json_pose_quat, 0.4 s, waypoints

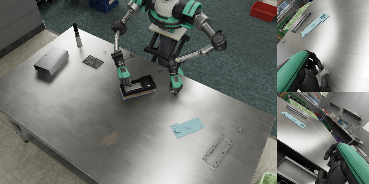R 667 76 100, 18 31 -93, 55 75 36, 18, tips 17 24 107, 17 70 107, 6 43 74, -10 40 66, -21 39 59. L 470 323 -4, 1 -1 -100, -59 -81 0, 14, tips 17 -26 106, 17 -68 107, 7 -44 74, -10 -40 66, -21 -39 60. Base. Camera 1525 736 1349, -52 -36 -77, -56 83 -1
{"right": {"position": [0.667, 0.076, 0.100], "rotation": [0.040, 0.303, 0.935, 0.177], "gripper": 0.018, "thumb": [0.017, 0.024, 0.107], "index": [0.017, 0.070, 0.107], "middle": [0.006, 0.043, 0.074], "ring": [-0.010, 0.040, 0.066], "little": [-0.021, 0.039, 0.059]}, "left": {"position": [0.470, 0.323, -0.004], "rotation": [0.004, 0.951, -0.310, 0.009], "gripper": 0.014, "thumb": [0.017, -0.026, 0.106], "index": [0.017, -0.068, 0.107], "middle": [0.007, -0.044, 0.074], "ring": [-0.010, -0.040, 0.066], "little": [-0.021, -0.039, 0.060]}, "base": [0.000, 0.000, 0.000]}

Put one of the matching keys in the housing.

{"right": {"thumb": [0.017, 0.023, 0.106], "middle": [0.006, 0.043, 0.075], "ring": [-0.010, 0.041, 0.065]}, "left": {"position": [0.469, 0.323, -0.005], "gripper": 0.007, "thumb": [0.017, -0.031, 0.105], "index": [0.018, -0.061, 0.106], "middle": [0.007, -0.044, 0.071], "ring": [-0.010, -0.040, 0.064], "little": [-0.021, -0.039, 0.058]}}
